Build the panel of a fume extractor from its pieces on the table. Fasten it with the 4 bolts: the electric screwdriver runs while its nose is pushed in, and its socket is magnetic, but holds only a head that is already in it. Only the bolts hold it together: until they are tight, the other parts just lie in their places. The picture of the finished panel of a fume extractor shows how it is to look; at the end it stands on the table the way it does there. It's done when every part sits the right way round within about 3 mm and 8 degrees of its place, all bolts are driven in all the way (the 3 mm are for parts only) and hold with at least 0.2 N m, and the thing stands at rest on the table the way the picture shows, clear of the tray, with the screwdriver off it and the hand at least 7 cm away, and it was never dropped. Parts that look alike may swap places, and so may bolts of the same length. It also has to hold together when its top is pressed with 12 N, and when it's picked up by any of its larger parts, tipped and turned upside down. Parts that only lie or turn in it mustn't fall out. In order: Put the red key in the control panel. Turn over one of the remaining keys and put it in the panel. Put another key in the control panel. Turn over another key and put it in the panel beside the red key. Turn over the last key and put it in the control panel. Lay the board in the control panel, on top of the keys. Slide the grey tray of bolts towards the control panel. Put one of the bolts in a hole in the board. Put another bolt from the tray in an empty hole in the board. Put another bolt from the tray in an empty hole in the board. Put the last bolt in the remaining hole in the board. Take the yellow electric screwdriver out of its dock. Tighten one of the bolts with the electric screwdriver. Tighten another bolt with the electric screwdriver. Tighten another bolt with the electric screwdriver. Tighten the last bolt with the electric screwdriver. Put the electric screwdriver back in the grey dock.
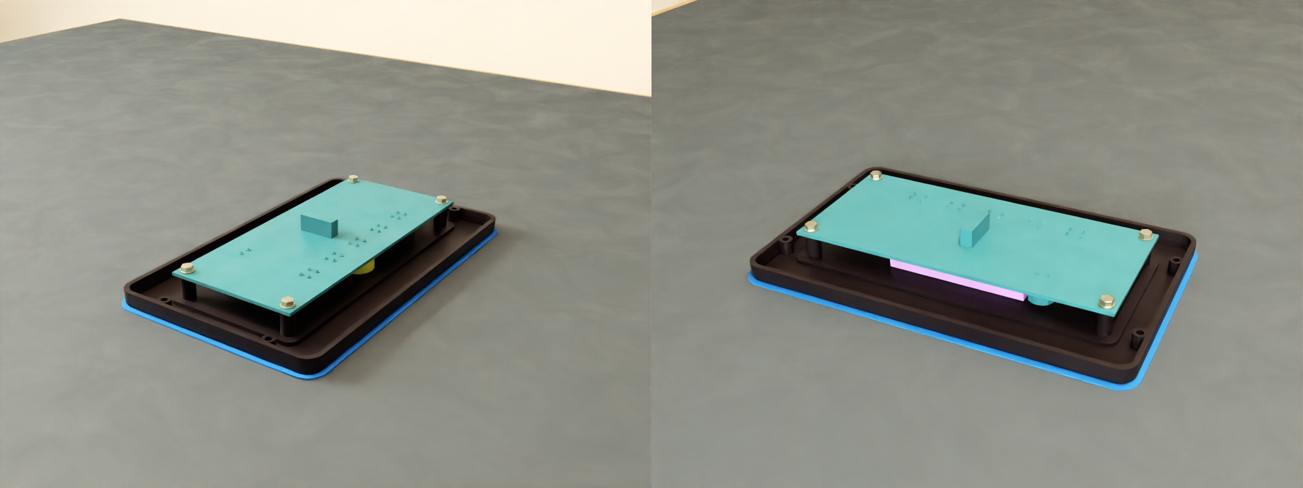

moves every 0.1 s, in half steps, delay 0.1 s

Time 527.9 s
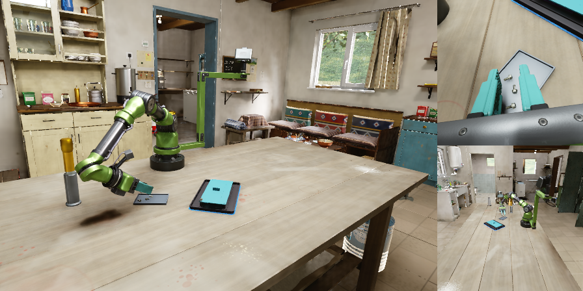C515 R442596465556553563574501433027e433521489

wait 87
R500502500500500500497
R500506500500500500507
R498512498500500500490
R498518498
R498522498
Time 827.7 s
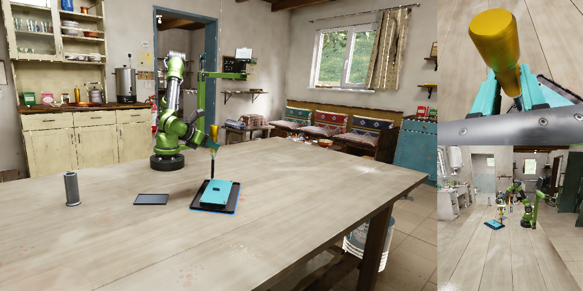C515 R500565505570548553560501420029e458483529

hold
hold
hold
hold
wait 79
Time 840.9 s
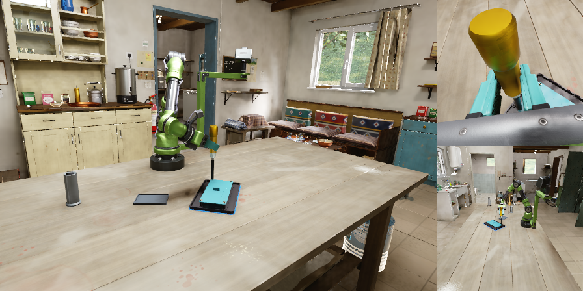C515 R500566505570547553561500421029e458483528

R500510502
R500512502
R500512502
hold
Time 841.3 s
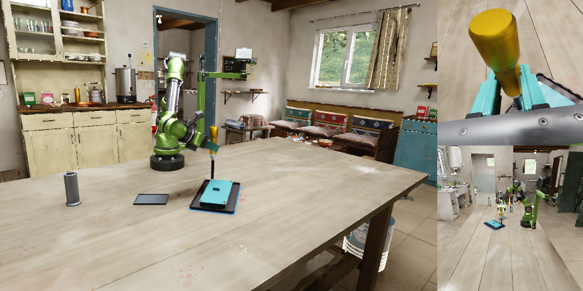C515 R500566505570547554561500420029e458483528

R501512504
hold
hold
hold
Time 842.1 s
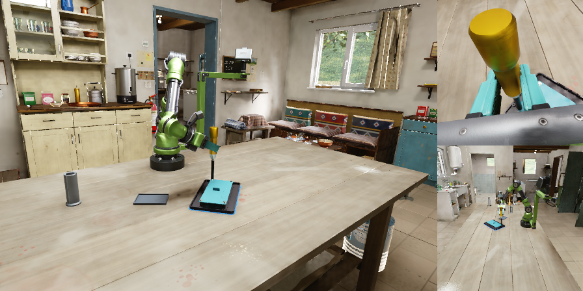C515 R500567505570547554561500420029e458484527

R501512504
hold
hold
hold
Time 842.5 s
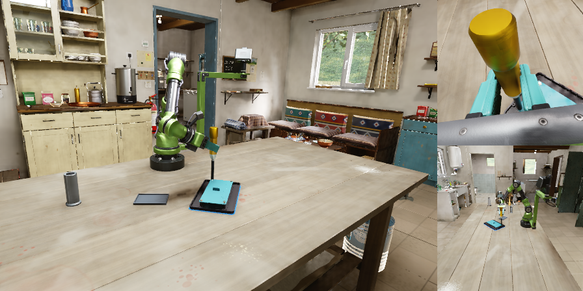C515 R500567505570547554561500420029e458484527

R501512504
hold
R501512504
R501514504
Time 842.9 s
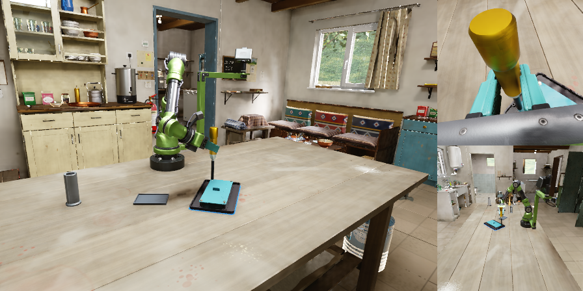C515 R500567505570547554561501420029e458484527

hold
R500514502
hold
hold
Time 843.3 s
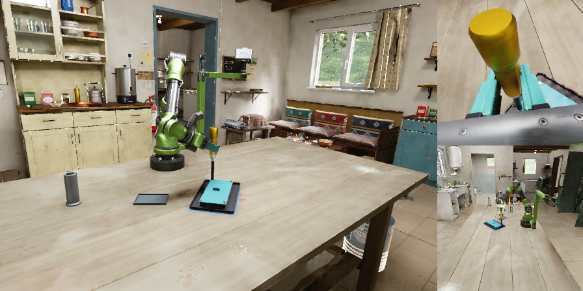C515 R500567504570547554561501420029e459484527

R501516504
hold
R499514504
hold
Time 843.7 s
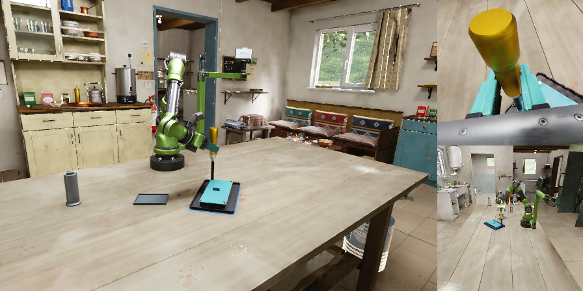C515 R500567504570547554560501420029e459484527

hold
hold
hold
hold
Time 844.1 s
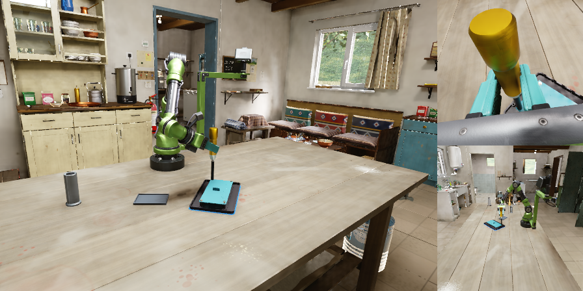C515 R500568505570547554561500421029e459484526

hold
hold
hold
hold
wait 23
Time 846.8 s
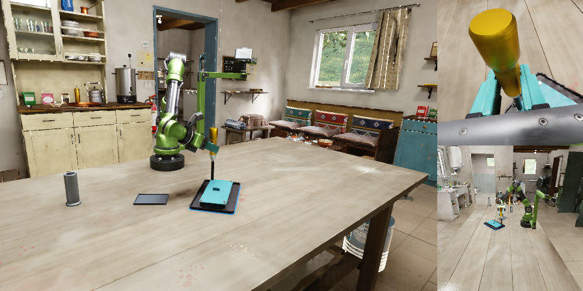C515 R500568504570546554561501420029e459484527

hold
hold
hold
hold
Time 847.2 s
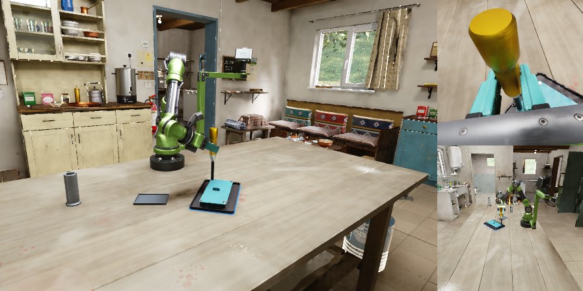C515 R500568504570546554561501420029e459484527

hold
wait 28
R501512504
R499508504
R498502502
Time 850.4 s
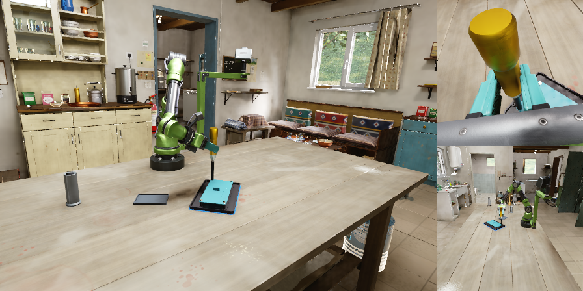C515 R500568505570547554561501420029e459484527

R500488500
R502476498
R502468491
R504464479
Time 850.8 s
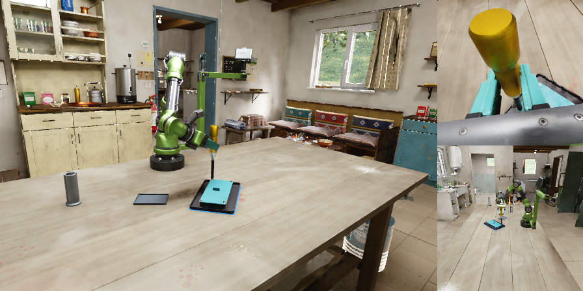C515 R500564504570547554561501421029e458483528

R508472458
R514482436
R520490418
R524494407
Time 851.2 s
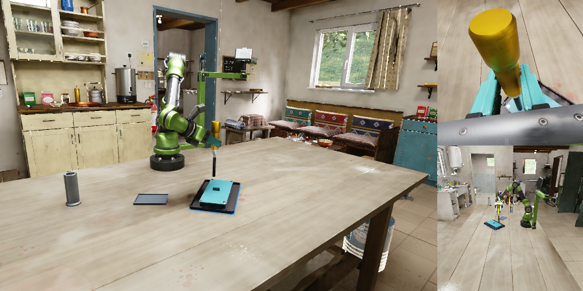C515 R502559494569548554561501421029e458484526

R524498404
R521502402e522554435
R522506398
R523506400
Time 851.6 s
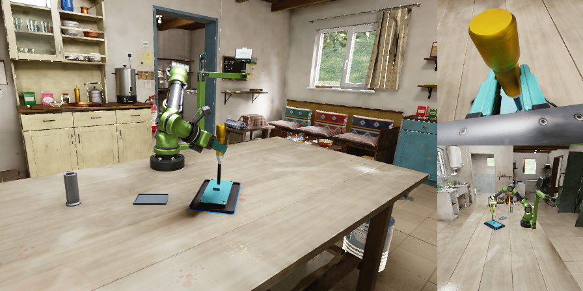C515 R507559473569548554561501421029e463494512

R522504414
R519502431
R513502453
R506500470
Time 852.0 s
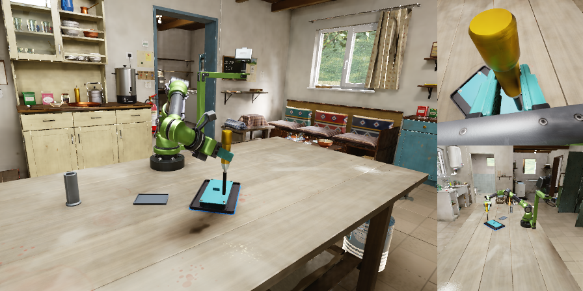C515 R512560456569548554561501421029e464508499

hold
hold
R500498500
hold
hold
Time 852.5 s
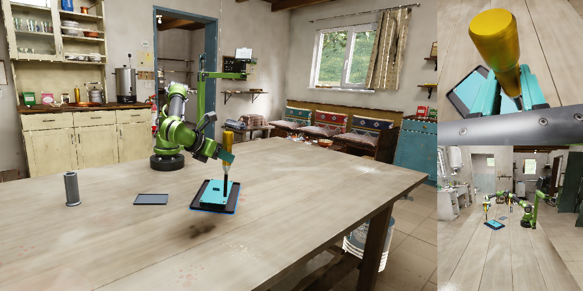C515 R512560453570547554561501421029e464512497

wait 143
R500504500
R498508500
R498514500
R498516500
R498514500
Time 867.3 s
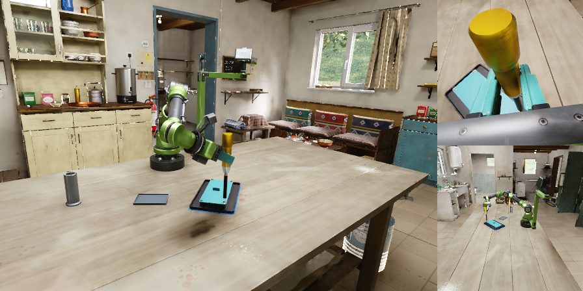C515 R512562454570547554561500421029e464512496

R498508500
R498504498
R500504498
R500504498
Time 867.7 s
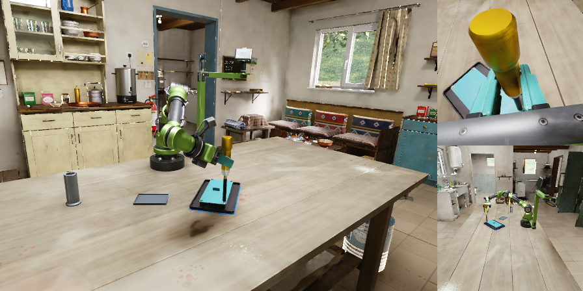C515 R511565454570547554561500421029e464513496

R500504500
hold
R500506502
hold
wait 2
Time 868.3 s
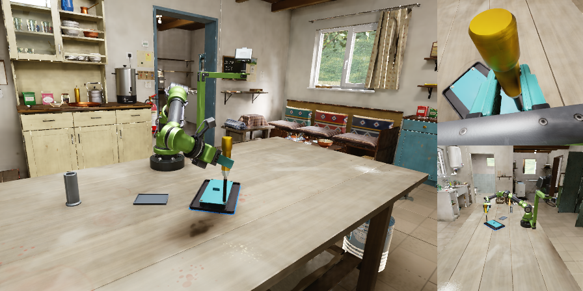C515 R512565453570547554561500421029e464513496

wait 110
R498504500
hold
R500506500
R500508500
R500508500
R498510500
